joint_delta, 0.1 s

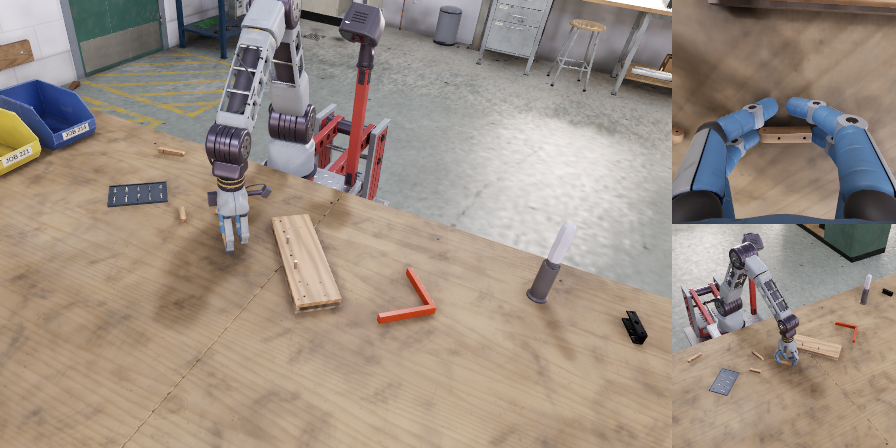R joints -13 21 110 1 49 -32, 803 112 18, -1 1 -100, 71 70 0, 7, tips 18 -13 144, 18 10 143, -18 35 146, -18 -35 146. Torso joints 186. Base. Camera 1561 660 764, -75 -29 -59, -42 90 9

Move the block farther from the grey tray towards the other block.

R500502502500496500499t500500500i500500500m500489498r500511498
